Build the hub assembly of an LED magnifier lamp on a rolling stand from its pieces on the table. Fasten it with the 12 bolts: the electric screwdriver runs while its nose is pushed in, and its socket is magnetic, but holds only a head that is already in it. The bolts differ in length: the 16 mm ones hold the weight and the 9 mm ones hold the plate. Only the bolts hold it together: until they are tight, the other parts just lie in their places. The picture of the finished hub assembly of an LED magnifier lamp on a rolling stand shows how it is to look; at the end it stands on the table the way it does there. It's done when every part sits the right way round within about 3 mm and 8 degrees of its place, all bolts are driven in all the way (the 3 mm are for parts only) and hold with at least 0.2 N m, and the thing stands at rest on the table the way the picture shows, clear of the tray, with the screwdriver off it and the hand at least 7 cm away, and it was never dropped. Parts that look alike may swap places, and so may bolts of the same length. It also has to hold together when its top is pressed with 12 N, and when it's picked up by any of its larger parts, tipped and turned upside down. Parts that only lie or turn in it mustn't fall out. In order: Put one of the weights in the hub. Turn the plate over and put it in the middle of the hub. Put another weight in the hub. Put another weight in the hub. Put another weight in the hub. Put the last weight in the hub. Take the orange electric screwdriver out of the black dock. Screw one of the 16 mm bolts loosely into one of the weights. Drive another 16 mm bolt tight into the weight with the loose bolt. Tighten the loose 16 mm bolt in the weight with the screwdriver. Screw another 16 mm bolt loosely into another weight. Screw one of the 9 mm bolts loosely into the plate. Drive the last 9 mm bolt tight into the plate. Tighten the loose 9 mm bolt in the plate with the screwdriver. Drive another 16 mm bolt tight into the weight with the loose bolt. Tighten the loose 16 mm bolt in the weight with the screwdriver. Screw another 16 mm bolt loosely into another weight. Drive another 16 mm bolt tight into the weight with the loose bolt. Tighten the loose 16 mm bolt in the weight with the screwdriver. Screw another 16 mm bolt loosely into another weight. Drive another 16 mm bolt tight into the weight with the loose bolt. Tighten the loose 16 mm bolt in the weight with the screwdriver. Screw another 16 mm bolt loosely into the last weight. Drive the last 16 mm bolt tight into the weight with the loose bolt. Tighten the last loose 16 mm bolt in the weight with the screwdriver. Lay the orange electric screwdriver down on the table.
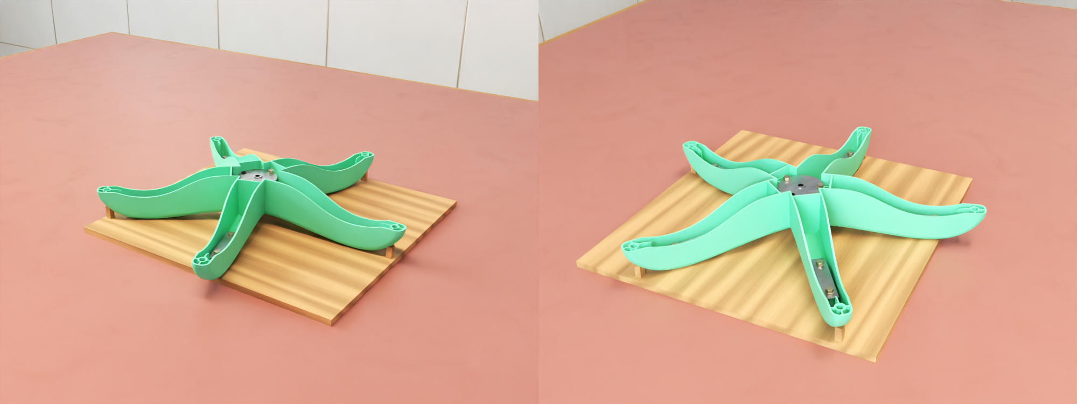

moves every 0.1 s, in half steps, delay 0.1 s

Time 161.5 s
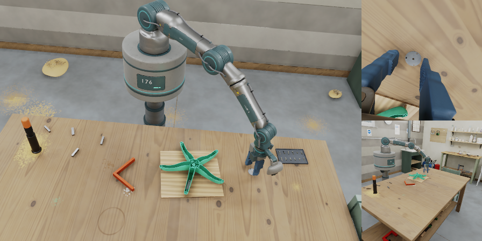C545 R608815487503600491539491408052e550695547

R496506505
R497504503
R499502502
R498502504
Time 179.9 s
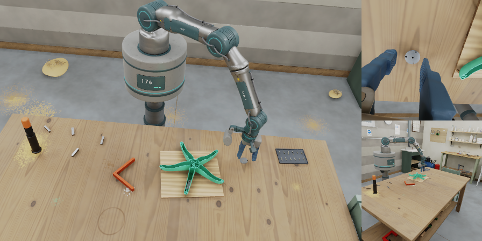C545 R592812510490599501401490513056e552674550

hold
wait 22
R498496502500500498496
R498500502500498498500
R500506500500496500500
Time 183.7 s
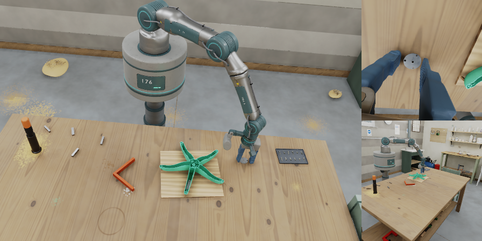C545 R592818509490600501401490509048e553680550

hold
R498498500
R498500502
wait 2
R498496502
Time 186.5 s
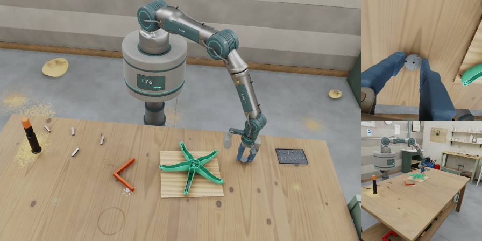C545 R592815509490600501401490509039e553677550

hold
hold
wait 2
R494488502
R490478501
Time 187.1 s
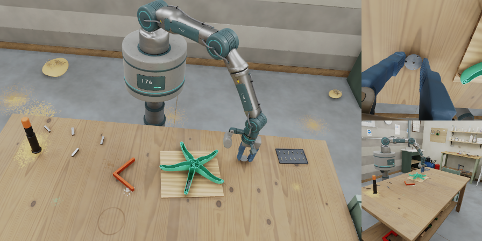C545 R592814509490600501401490509039e553677550

R482468497500498500500
R474466494
R457464489500496502500
R441462486500494502500
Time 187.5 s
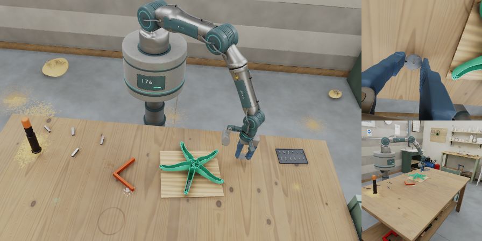C545 R588808508490600501401490508039e551671549

R427460482500492502500
R417460477500492502500
R413464476500494504500
R412468477502494504500
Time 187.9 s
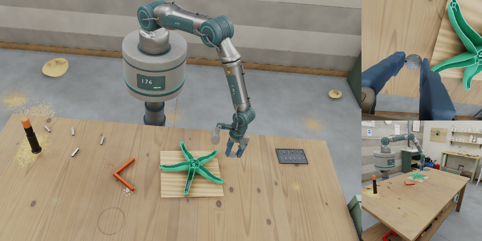C545 R573801504489599500401489502039e544660545

R412472476500492502500
R410474475500494502500
R407480475500494502500
R407484474500494502500
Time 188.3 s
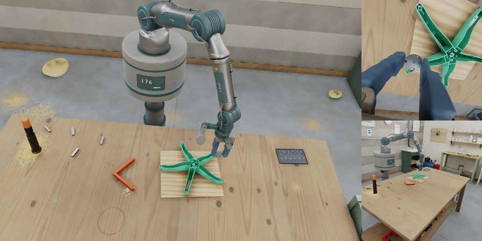C545 R557796499488599500401488498039e534652540

R411488477500494500500
R421490479
R433498483498498502500
R447504486498498502500
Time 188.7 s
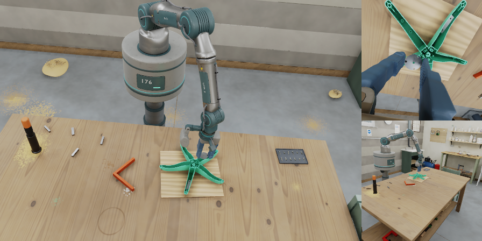C545 R538794493489599500401489494039e523647535

R460512493
R470516493500498500500
R478518496
R484520498
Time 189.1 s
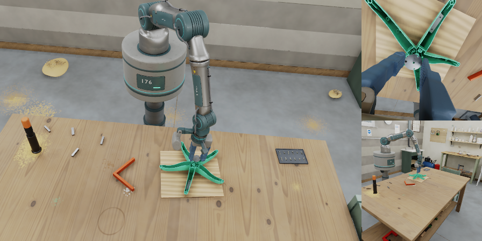C545 R531797491488599500401488493039e519649532

R492516501
R496506502
hold
hold
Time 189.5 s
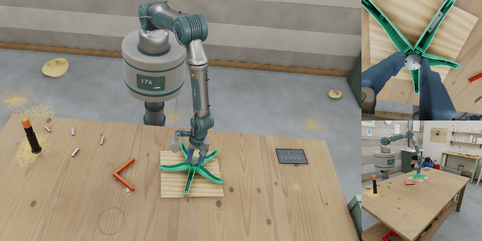C545 R529800490488599500401488493039e518651530

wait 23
R498498502
R498502500
R498506500498498500500
R498510500498498502500
R498508502
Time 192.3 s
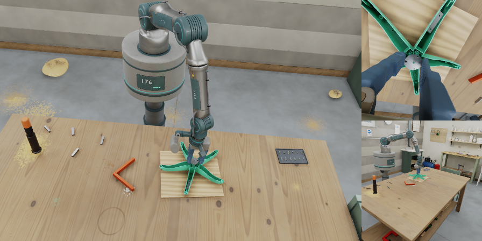C545 R529801490488599499401488492039e518652530

R500506502
R500502500
R498502500
hold
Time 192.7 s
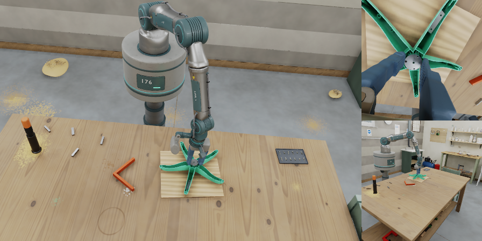C545 R529803490487599499401487492039e519654530

hold
R498498502
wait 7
R500498504
hold
hold
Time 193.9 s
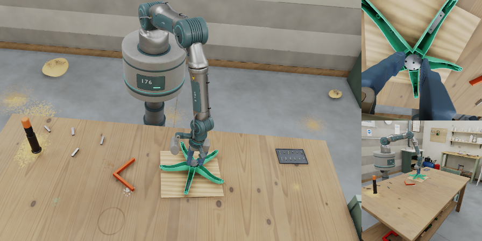C545 R529804490487599499401487492039e518654530

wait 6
R500496502500500500504
hold
R500498502500500500506
hold
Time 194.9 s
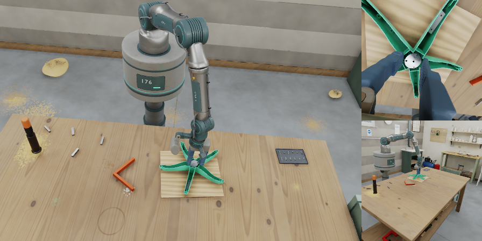C545 R529804490487599499401487492044e519654530

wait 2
R498498502
R498494504
R498490504500500500504
R498482502
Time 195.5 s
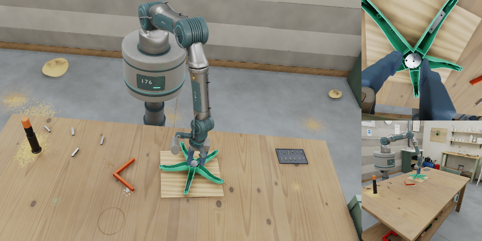C545 R529803490487599499401487492045e519654530

R498476500
R500472500
R500472502
R498480502
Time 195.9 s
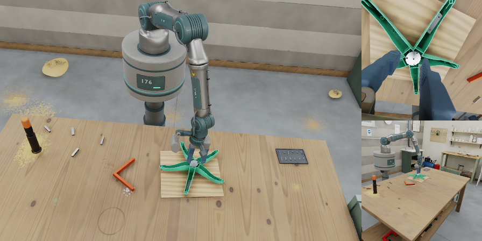C545 R529799490487599499401487492049e518651531

R498490502
hold
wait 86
R498500504
R496504504
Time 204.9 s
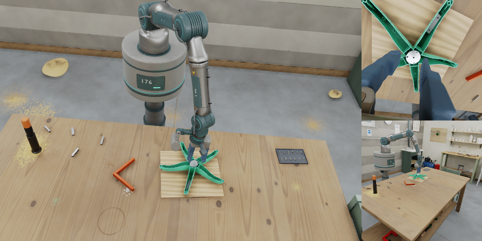C545 R529798490487599499401487492049e518649531

R492506503
R492506501
R492508501
R494508501
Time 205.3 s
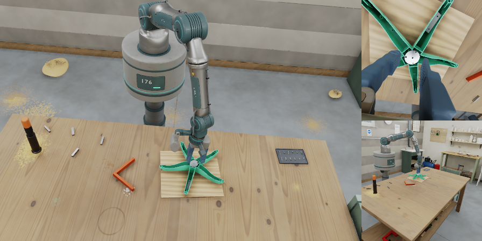C545 R528799490487599499401487492049e518650531

R494508501
R494508501
R494508501
R496506502
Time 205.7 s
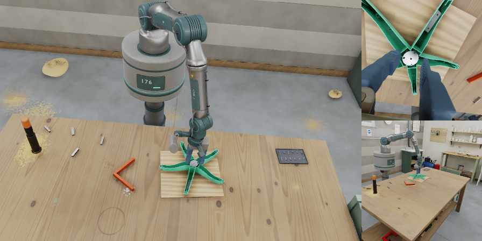C545 R527801490487599499401487492049e517652530

R498504502
R498500504
R496500502
hold
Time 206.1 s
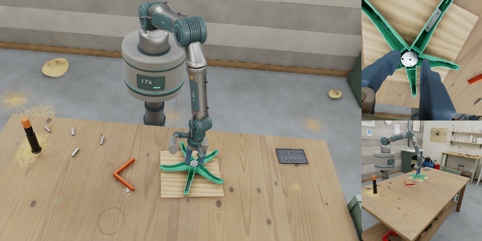C545 R527803490487599499401487492049e517653530

R494500501
hold
R496498502
R496498502
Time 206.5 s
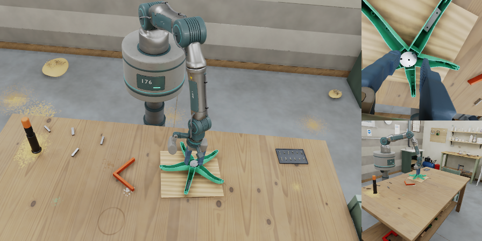C545 R526803490487599499401487492049e517654529

R494498501
hold
hold
R498496502
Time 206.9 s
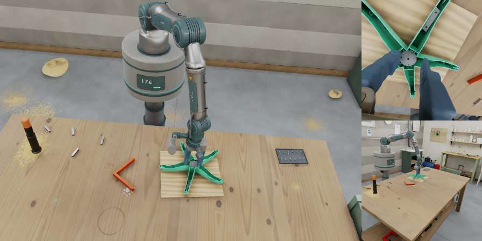C545 R525804490487599499401487492049e516654529

R496496502
hold
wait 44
R498494504
R500488504
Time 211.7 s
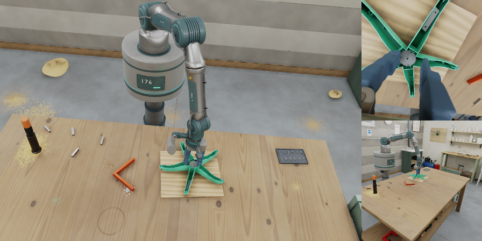C545 R525803490487599499401487492049e516654529

R500480502
R498474502
R496470502
R496472502
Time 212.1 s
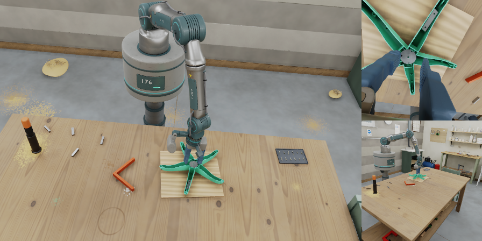C545 R525800490487599499401487492049e516651530

R498482502
hold
hold
hold
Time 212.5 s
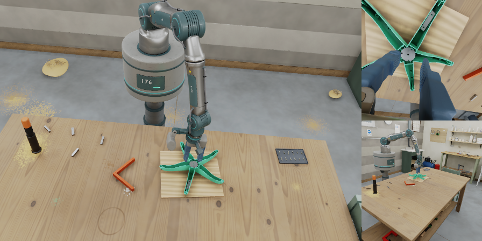C545 R525797490487599499401487492049e515648531

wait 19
R498494502
R494486503500506500500
R487476505502514500478
R481476508504524498500
R477482513506530498500
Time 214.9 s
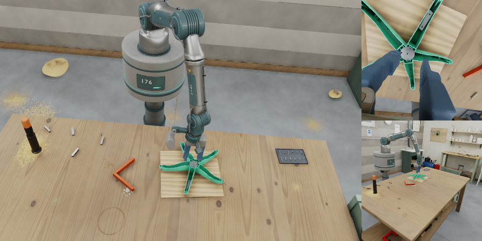C545 R524795490487599500401487496049e514646531

R472488516506536498500
R473490515506538498500
R472492517508538499500
R473494517508538499500
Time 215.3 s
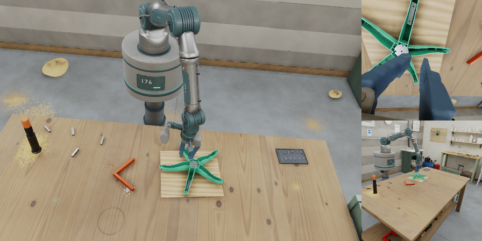C545 R519792493489599507403488520026e510644530

R473494517510538499500
R474494517510538499500
R474494515508538499500
R472496516508538498500
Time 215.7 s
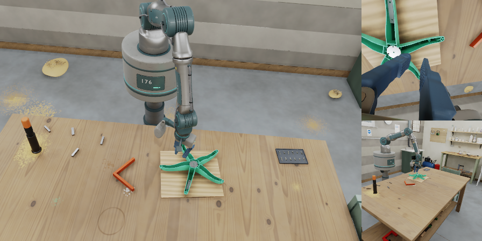C545 R514791496493599516412487545027e505644529

R472496516509536499500
R472498516511536498500
R477496516512538499500
R475496517510538499500
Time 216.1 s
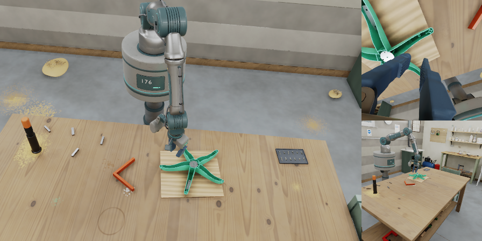C545 R508791499499597523427484566027e499644527

R476496516510536498500
R476496516510536498500
R476496512511538498500
R475498513511538498500
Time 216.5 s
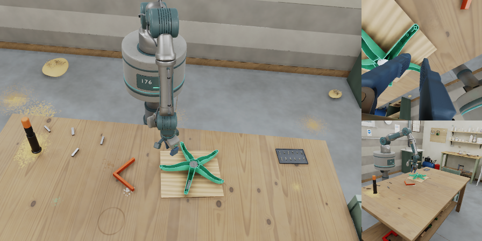C545 R504791502507595529447479582027e492644525

R476498514513538498500
R475496515512536497500
R477496515511536498500
R477498514511536497500
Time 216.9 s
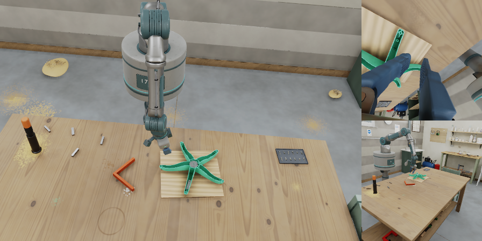C545 R499791504517593534470472591027e484645524

R478498513513536497500
R478498513513536496500
R479498512512536497500
R480498513514536496500
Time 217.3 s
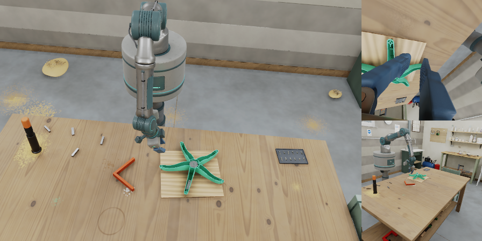C545 R494791506528589536494464593027e476647523

R480498513514536495500
R479498510513536495500
R480498512513536496500
R481498513516536496500
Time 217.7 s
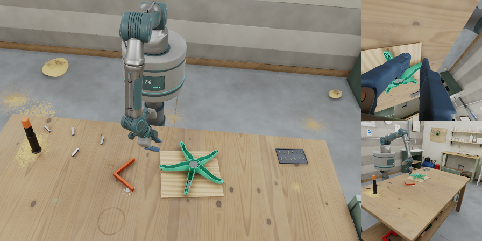C545 R490791508540585536517455588027e468648523

R481498512515536495500
R480500508515536494500
R479500508514536493500
R480498509515534494500
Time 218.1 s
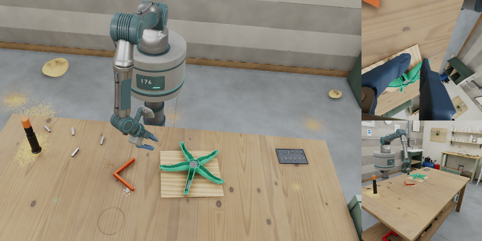C545 R486791510551579533537445575027e459651523

R479498512516534494500
R481498512515534493500
R482498510515534493500
R483498508516534493500
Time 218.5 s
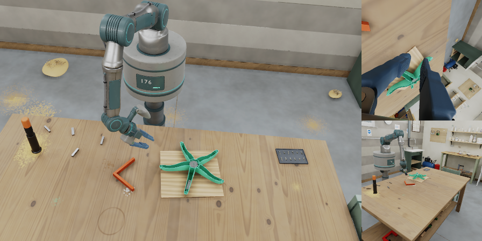C545 R482791512562573527551436557027e450654525

R482498508515536492500
R480500510515536491500
R480498511516534491500
R483498509515532490500
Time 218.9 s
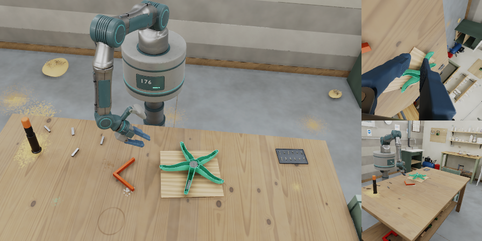C545 R478791513571568519558429538027e440656527

R490498506510520494500
hold
hold
hold
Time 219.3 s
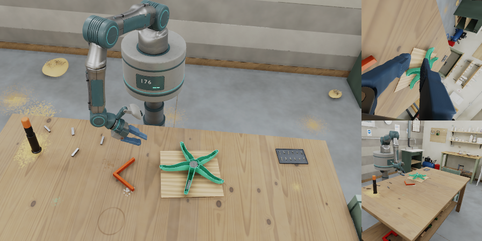C545 R475791515577563511560423521027e435658529

hold
R499498502503504499500
R494498504509516495500
R488500508512528492500
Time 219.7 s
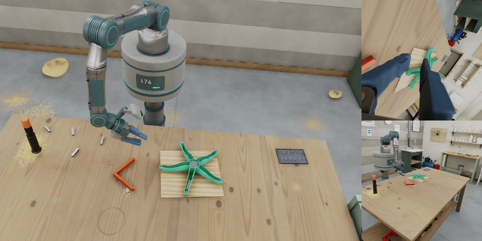C545 R475791514577562511560422520027e435659529

R482500509514534490500
R481498507516534488500
R480498506517534487500
R481500507516534488500
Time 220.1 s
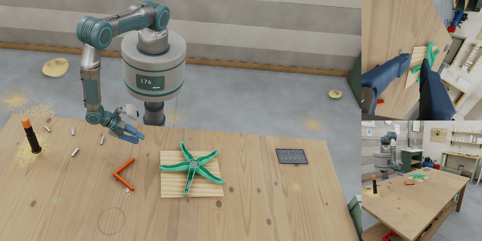C545 R472791515582557501557418502027e427662532

R479500508515532488500
R480500507515532487500
R480500508516532486500
R480500507515534487500
